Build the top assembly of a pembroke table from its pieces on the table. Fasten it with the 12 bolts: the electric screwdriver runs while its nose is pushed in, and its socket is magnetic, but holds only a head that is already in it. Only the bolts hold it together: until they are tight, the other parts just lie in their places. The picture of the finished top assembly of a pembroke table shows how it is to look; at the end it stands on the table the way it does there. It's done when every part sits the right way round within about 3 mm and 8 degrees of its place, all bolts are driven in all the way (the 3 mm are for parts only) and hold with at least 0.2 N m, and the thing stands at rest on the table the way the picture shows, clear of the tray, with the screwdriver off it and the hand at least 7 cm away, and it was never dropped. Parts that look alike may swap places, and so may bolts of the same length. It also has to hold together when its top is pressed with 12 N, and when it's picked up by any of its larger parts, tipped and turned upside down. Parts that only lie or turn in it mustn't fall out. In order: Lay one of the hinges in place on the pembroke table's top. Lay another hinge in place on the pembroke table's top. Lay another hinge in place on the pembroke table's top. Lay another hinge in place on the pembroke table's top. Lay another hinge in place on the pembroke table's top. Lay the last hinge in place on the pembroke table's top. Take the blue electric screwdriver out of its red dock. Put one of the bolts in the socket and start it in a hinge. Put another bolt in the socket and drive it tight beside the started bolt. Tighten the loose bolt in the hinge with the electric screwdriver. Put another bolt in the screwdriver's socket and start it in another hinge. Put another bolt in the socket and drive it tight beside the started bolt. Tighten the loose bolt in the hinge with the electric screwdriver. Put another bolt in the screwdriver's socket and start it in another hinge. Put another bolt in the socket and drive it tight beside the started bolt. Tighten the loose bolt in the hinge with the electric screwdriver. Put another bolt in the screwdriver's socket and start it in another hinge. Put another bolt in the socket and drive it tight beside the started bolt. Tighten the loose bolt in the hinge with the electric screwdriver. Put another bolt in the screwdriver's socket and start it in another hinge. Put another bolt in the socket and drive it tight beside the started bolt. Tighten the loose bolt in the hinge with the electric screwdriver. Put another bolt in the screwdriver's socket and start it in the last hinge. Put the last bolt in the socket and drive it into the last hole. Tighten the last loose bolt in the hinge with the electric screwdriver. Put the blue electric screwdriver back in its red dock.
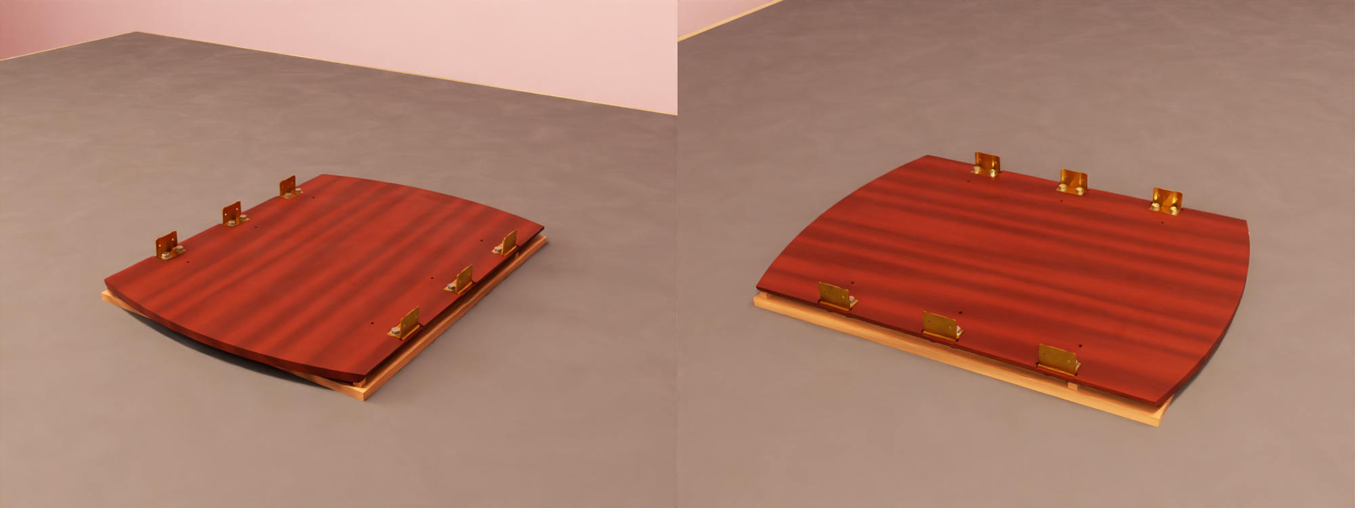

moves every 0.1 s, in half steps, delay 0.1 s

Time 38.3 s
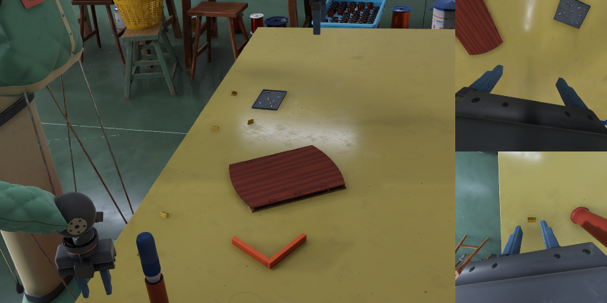C533 R413712445499600502600500507038e313584407 L558642634499600501526500597110e477586732

R497536503500524500500
R497518503500508500500
hold
hold
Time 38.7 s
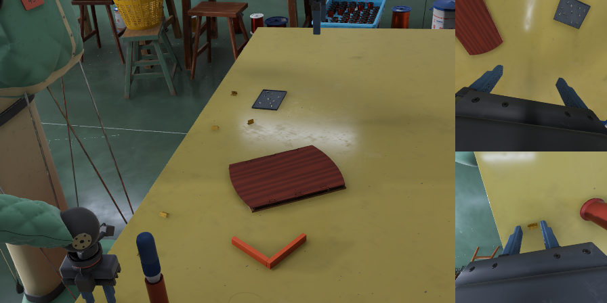C533 R413719445500600503599500490038e317588406 L558641634499600501525500597110e477586732

hold
hold
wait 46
R499498502
R499504502
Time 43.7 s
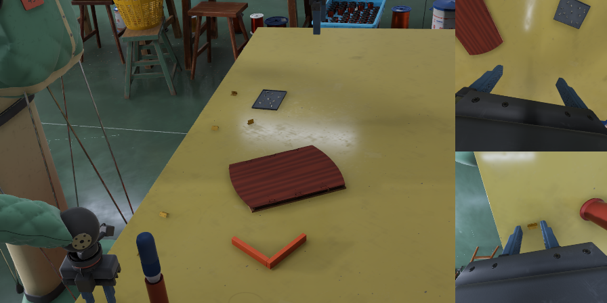C533 R413719445500600503600500490038e317588406 L558641634499600501525500597110e477586732

R501510502
R501516502
R501520502
R499516502
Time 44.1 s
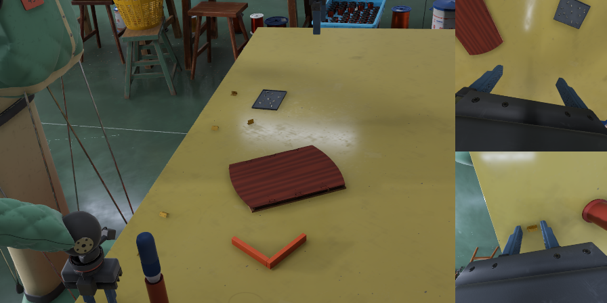C533 R413722445500600503600500490038e319589406 L558641634499600501525500597110e478586732

R498512501
hold
R499498502
R499496502498500501462
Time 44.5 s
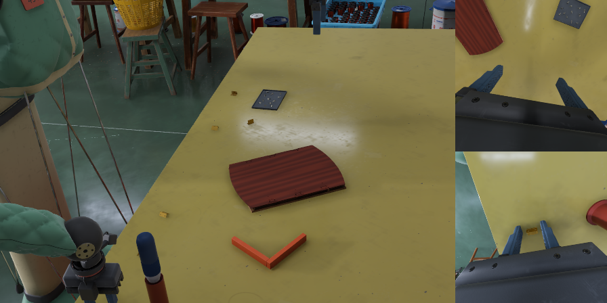C533 R413725445500600503600500490038e320591407 L558641634499600501525500597110e478586732

hold
hold
hold
R499496502
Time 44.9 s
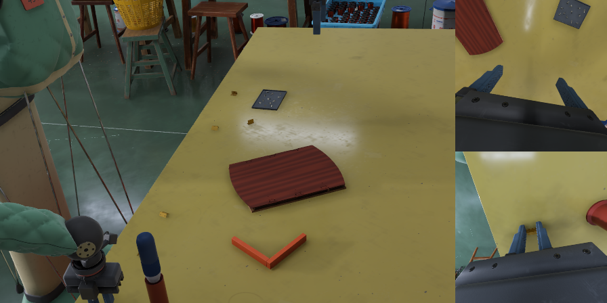C533 R413725445500600502600501490021e320591407 L558641634499600501525500597110e477586732

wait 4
R499490502
R499478502
R498472501
R498472501
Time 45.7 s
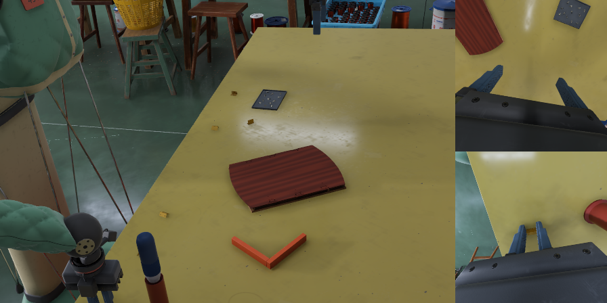C533 R413722445500600502599501490021e319590407 L558641634499600501525500597110e477586732

R499478502
hold
hold
hold
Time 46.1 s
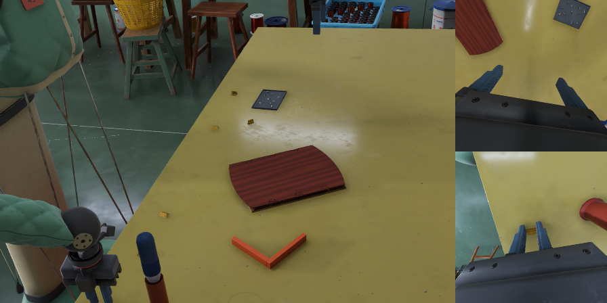C533 R413719445500600502600500490021e318589406 L558641634499600501525500597110e478586732

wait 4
L499498502500500500481
R501492504 L494500493498502501500
R504482505501498498500 L489502482497502503462
R509466510501490498500 L478506465493506506500
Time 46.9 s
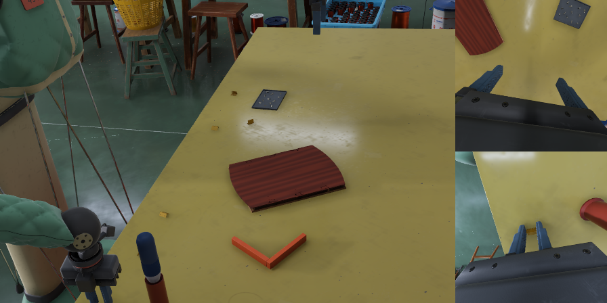C533 R414719445500600502600501490021e318589406 L557641633499600500526500597109e478587732

R517448518503484495500 L469508446490508509466e518512468
R529430529504476493500 L459512426487510512500
R535418536506470490500 L453514413485512513482
R541414543507464490500 L448520409483514513500
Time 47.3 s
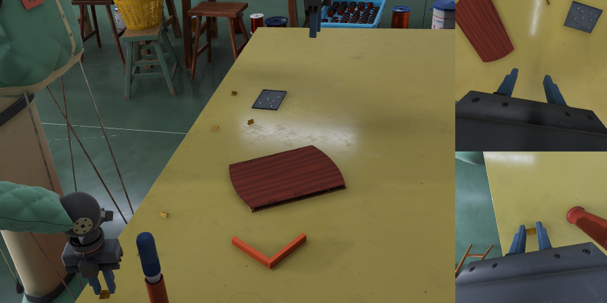C533 R417709449503600504600497501021e316585406 L551643622492600494531508595053e480589727

R548408545507462488500 L447520405481514514482e524534446
R546414547507460488500 L450524410483514513500
R549416551506458486500 L452524409483512513497
R552420554506454484500 L450528410481512514500
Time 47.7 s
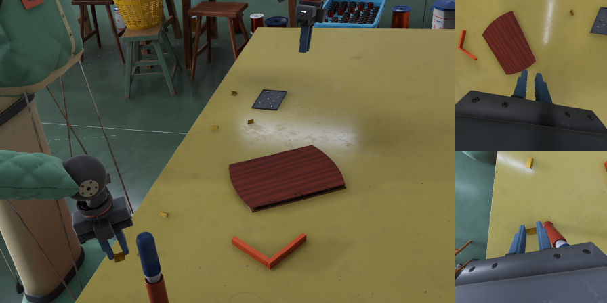C533 R427691458509599511595488529021e315582406 L541648601481597483539523589016e484595719

R555424557505452482500 L451528412480512512500e517540443
R560428558502450479500e545506496 L451532412482512511500
R563432562502450477500 L453532411482512511500
R568438566501446473500 L450536410480512512500
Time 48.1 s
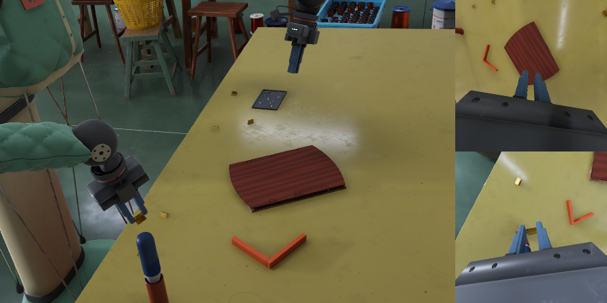C533 R438675469517597518577475559021e320582406 L530655582471592473544538582013e487604709

R571450568500442471500 L453538413480510510500
R577462574499440467500 L451540414480510510500e503554435
R577476576496440464500 L453540413480510510500
R577492576494440462500 L452542416479510508500
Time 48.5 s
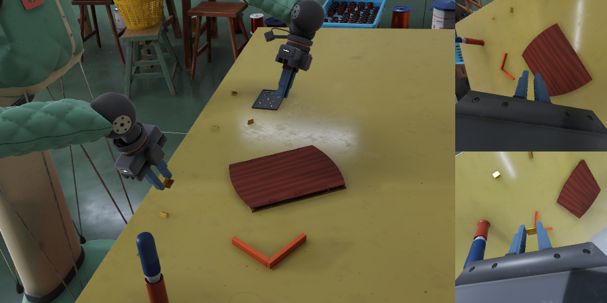C533 R453665483527592528540463584021e331585405 L520664562461585464546552572013e488615697

R575508577493440460500 L452546416479510508500
R575522575491444459500 L454546417479510508500e493558429
R571534568491450461500 L457546421479508508500
R564546567489454461500e581546521 L457544427483506507500
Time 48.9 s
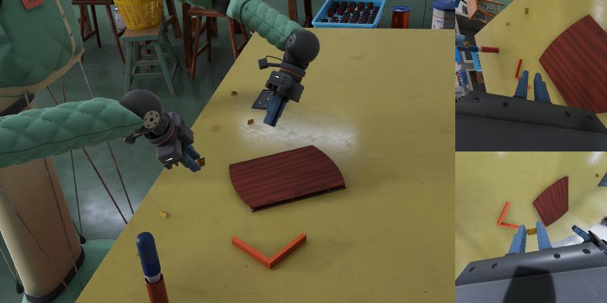C533 R470666498538585537489464593021e347593407 L511674543452576456548565559013e486626684

R562556566489456461500 L457546433485506506500
R559564563487460462500 L463538448488504503500
R553570558488464464500 L469534463494502502500
R547566551489468468500 L479520475
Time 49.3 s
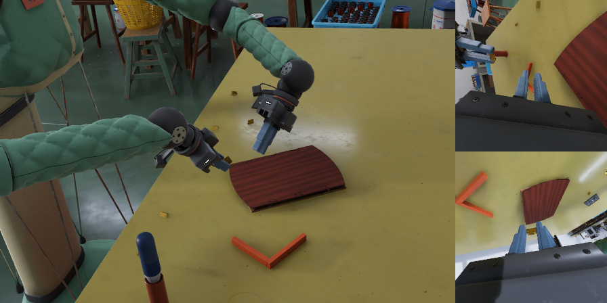C533 R484678511547576545451480585021e362602412 L502684529447568450547573550013e483637674

R540560539491474474500e557540528 L486514487498500501500
R528548527492482479500 L493504496
R518532520494488485500 L496500501
R508516512496494493500
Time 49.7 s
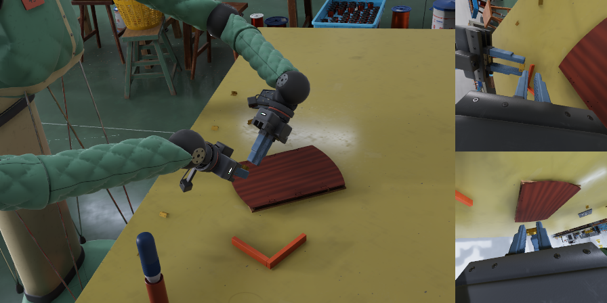C533 R494691519552569550433497574021e372611417 L499688525446567449547574549013e482640671

R500504506
hold
hold
hold
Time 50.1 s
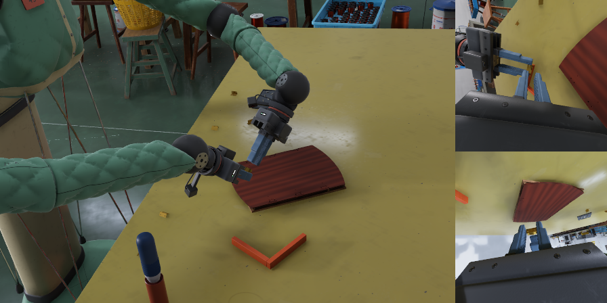C533 R495694520553569550431500572021e373613418 L499688525446567449547574549013e482640671

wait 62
L496498501
L494502500
L491506496501500498500
L485510492e502500477
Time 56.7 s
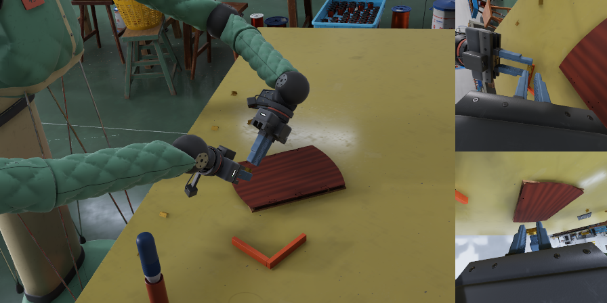C533 R495694520553569550431500572021e373613418 L499688525446567449547574549013e481640670

L483512490501500498500
L487512491
L490508494
hold
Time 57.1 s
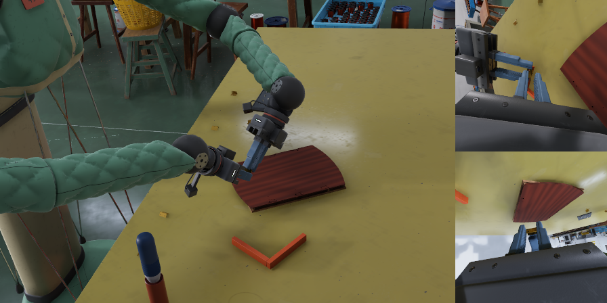C533 R495694520553569550431500572021e373613418 L496691522447569450548572549013e481640669

hold
L499496502500500500487
hold
hold
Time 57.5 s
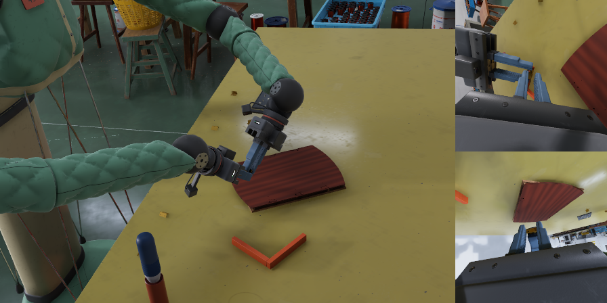C533 R495694520553569550431500572021e373613418 L496692522447569450548572550010e481641668

hold
L499496502
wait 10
R499498502500500500516
hold
hold
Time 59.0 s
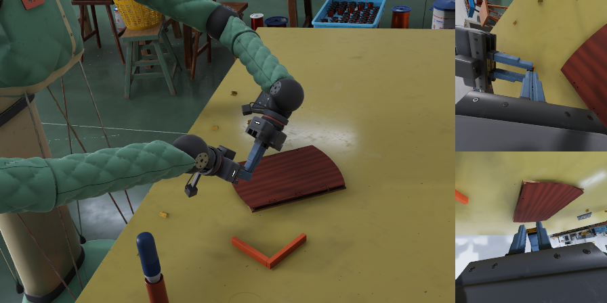C533 R495694520553569550431500572021e373613418 L496692522447569450548572550000e481641668

hold
R497496505
hold
hold
R496494499
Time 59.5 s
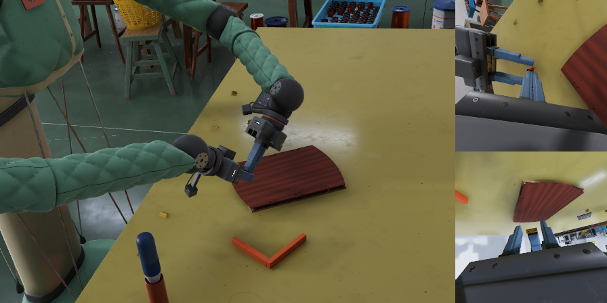C533 R495694520553569550431500572037e373613418 L496692522447569450548572550000e481641668

R490488494
R478482487496496499500 L500494508502498499500
R466476482489492499500 L502490516506496498500
R447474473479484500500 L506488536514490498500
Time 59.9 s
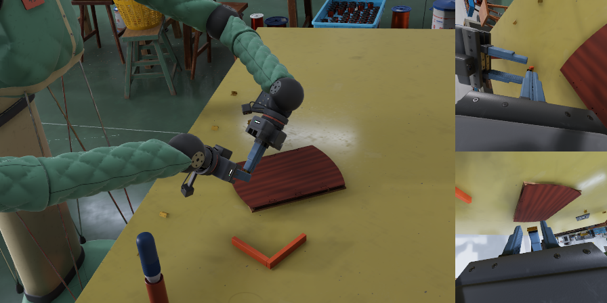C533 R492692518552570550430502571037e371611416 L496691523448570451548572551000e481640669

R428476466469474500500e477446477 L505492557525480499500
R413486462459462501500 L505500579536470496500
R401494457451454503500 L504508598548460493500e517446555
R396502454450448506500 L503518609551452490500
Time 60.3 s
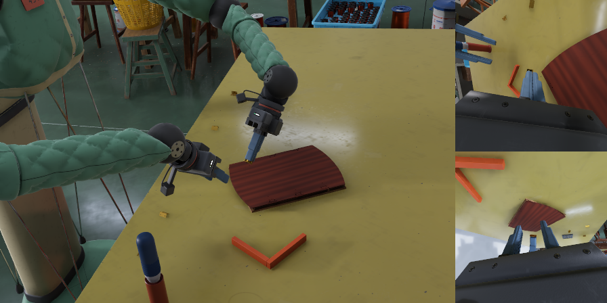C533 R476688509542581541416518552037e363600411 L497691536458581459538557572000e484634678

R393510451450444508500 L503530615553446488500
R394520453453444511500 L500542614548444487500e503468547
R395524452456442512500 L501546608545444483500
R400532455461442515500 L501552599538448481500
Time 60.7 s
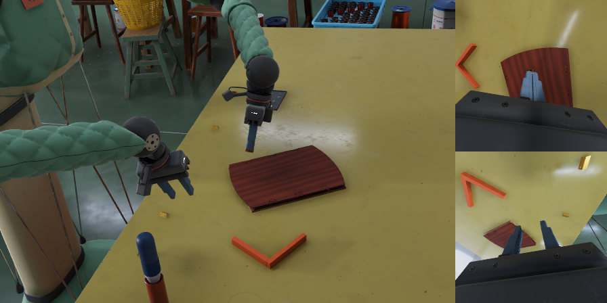C533 R454691498525594523403524507037e354592408 L498699560479595479506523597000e485624693

R404536454464444518500 L500554591532452481500
R412538460470448519500e502492499 L500552577527460484500
R421536464476456517500 L499546556519470486500
R445526474483468513500 L499534534510482491500
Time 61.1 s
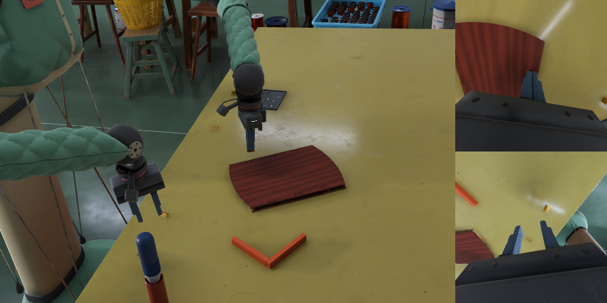C533 R435698489508599506407510464037e350589407 L499710577496600497476502597000e483624700

R463518485488478510500 L499522519505492495500
R482508495493490506500 L500508508
R492502500497496503500 L499502502502500499500
hold
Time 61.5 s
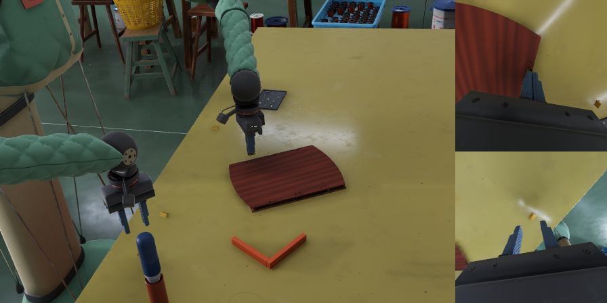C533 R429702485502600499412501452037e349589407 L499715580499600500470500595000e481626702

hold
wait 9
L497500503
L494504502e506502490
L492506500
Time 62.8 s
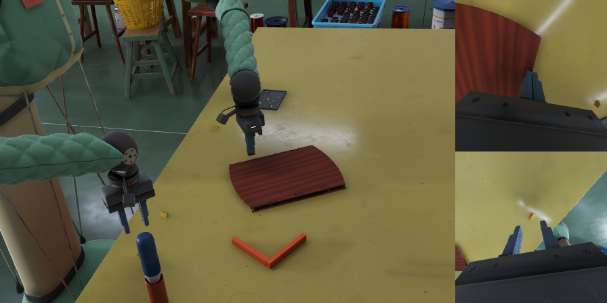C533 R429702485502600499413501451037e349589407 L499715580499600500470499595000e481626701

L494506500
L494506500498500501500
L492508500
L494508502
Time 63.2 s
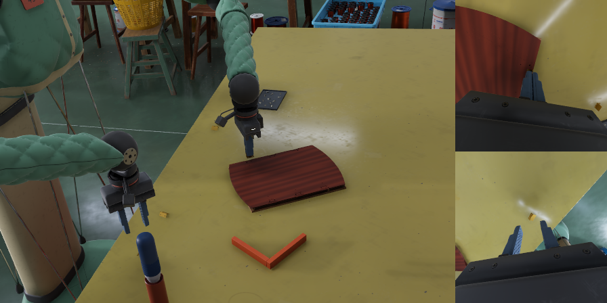C533 R429702485502600499413501451037e349589407 L497717580499600500470500595000e481626701

L496508501
L498506501
L498504501
hold
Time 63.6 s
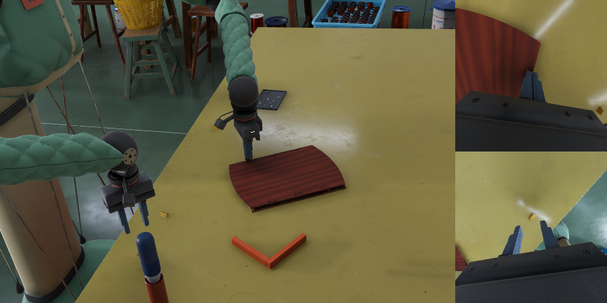C533 R429702485502600499413501451037e349589407 L497719580499600500470500595000e481627700

L499500502
L499502502
hold
L498502501
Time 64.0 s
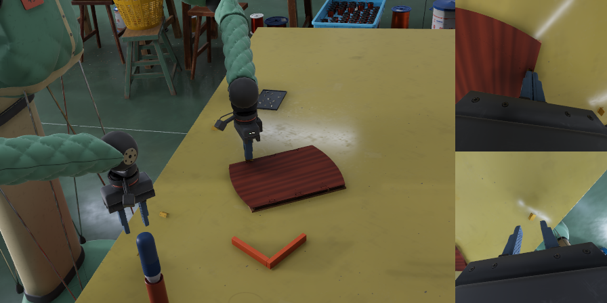C533 R429702485502600499413501451037e349589407 L497720580499600500470500595000e481628700

hold
L499502502
L499498502
hold
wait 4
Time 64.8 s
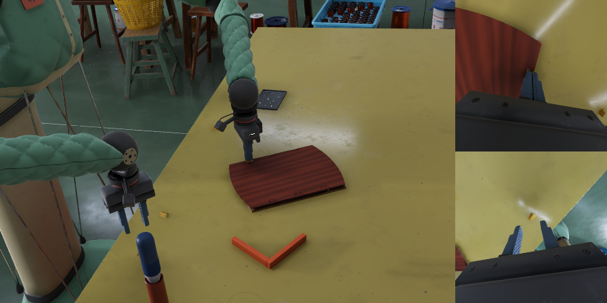C533 R429702485502600499413501451037e349589407 L497721579499600500470500595000e481628700

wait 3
L496498501
L494500500
L494500500
L494500502
L495500504
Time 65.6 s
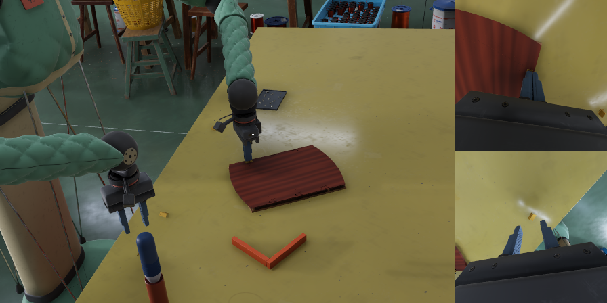C533 R429702485502600499413501451037e349589407 L496721579499600500470500595000e480629700

L497500505
L499500504
hold
L499502502
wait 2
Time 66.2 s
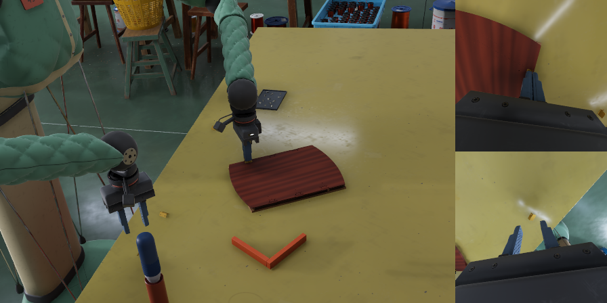C533 R429702485502600499413501451037e349589407 L496721579499600500470500595000e480629700

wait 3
Le451584501
hold
L496502507
hold
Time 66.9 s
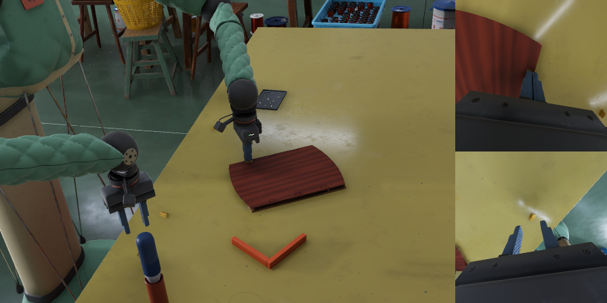C533 R429702485502600499413501451037e349589407 L496721579499600500470500595000e475638701

L497500505
L499500504
hold
L497500505
hold
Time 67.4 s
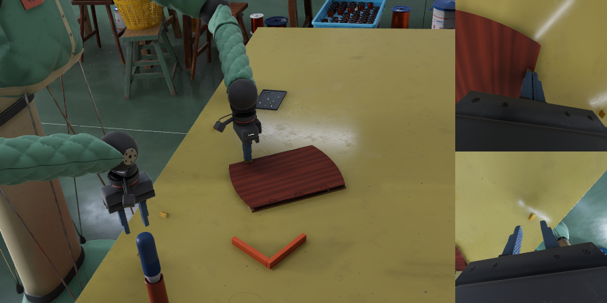C533 R429702485502600499413501451037e349589407 L496721579499600499470500595000e474639702

L495500504
hold
L497502503
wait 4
Le454574492
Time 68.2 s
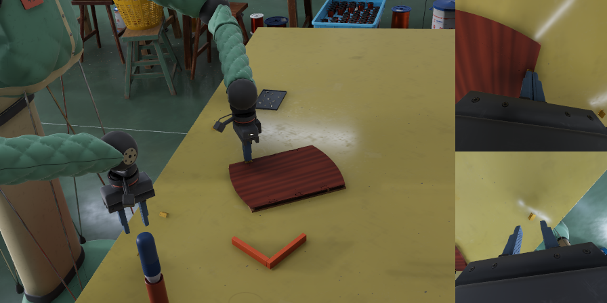C533 R429702485502600499413501451037e349589407 L496721579499600499470500595000e474639702

hold
hold
L498502499
L499500498
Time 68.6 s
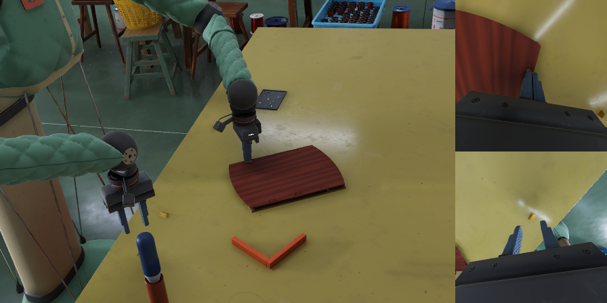C533 R429702485502600499413501451037e349589407 L496721580499600499470500595000e468648702

L502500499
L504500501
L501500504
L499500504
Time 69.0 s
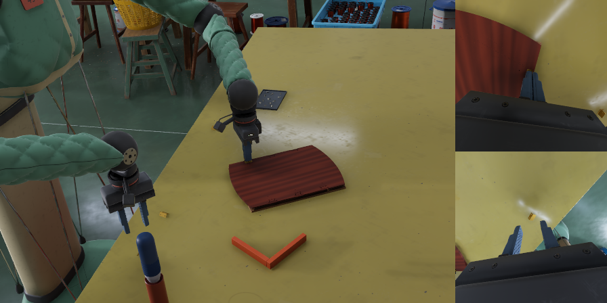C533 R429702485502600499413501451037e349589407 L496721579499600500470500595000e468648702

L495498504
hold
L498500501
L500500500
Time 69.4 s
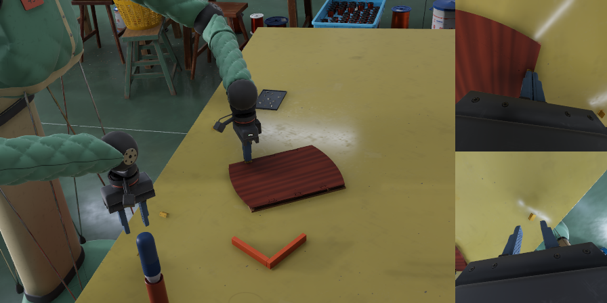C533 R429702485502600499413501451037e349589407 L496721580499600500470500595000e468648702

hold
hold
hold
hold
Le454562484
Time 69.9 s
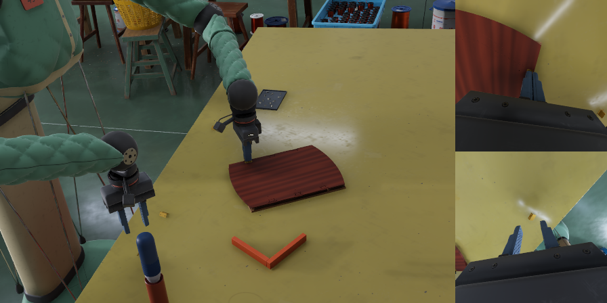C533 R429702485502600499413501451037e349589407 L496721579499600500470500595000e468648702

hold
hold
hold
hold
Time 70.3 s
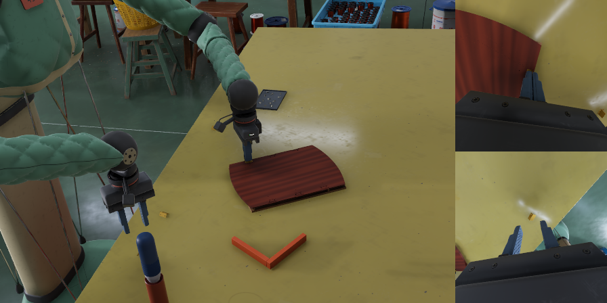C533 R429702485502600499413501451037e349589407 L496721579499600500470500595000e462655701

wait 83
L499502502500500500514
R499500502500494500500
R499504504500482500500
R500512506500464500500
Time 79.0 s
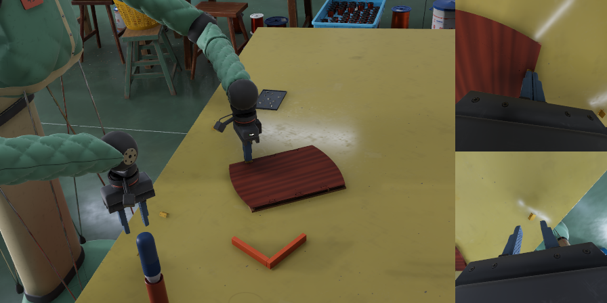C533 R429702485502600499413501450037e349589407 L496721579499600500470500595003e462655701

R500522508500446500500
R501534510500432500500 L498492501
R501544512500424500500e546510510 L498486501
R501548510499428498500 L499480502
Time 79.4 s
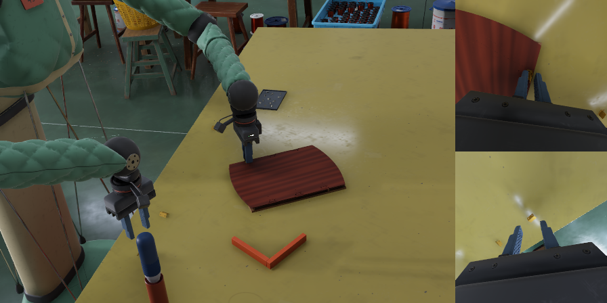C533 R430708487502600500438501422037e353591408 L496722579499600500470500595014e462655701

R502544508499444498500 L499480502500500500516
R500538506500462500500 L501480504
R499524504500482500500 L507474504
R499512502500492500500 L512470505
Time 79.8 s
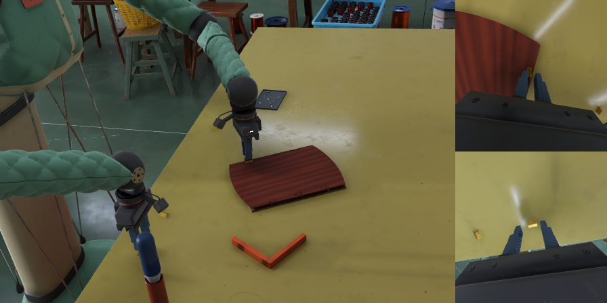C533 R431717489502600501476501403037e360593409 L496718579499600500470500595014e462654701

L512470505
L508476506
L504488505
hold
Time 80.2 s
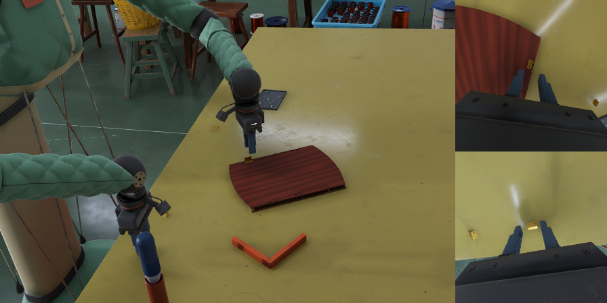C533 R431719489502600501479502402037e360594410 L499713580499600500470500595030e464652702

hold
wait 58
R499498502
R499502502
R498508501
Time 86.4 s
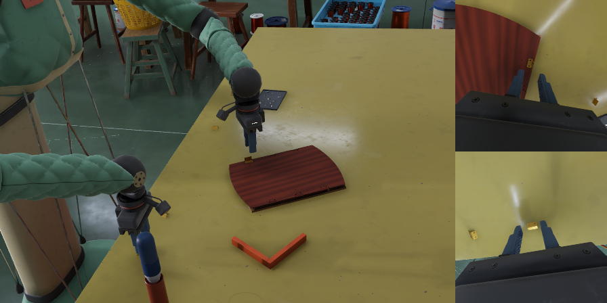C533 R431719489502600501479502402037e360594410 L499712580499600500470500595030e464652702

R498516501498502499500
R498520501
R499518502
R499510502
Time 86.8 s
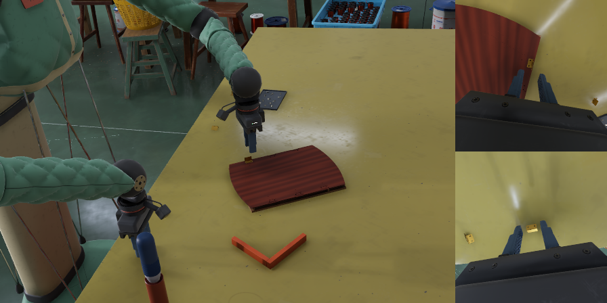C533 R431723489503600500478501402037e361596410 L499712580499600500470500595030e464652702

R499504502
hold
R499496502500500500462
hold
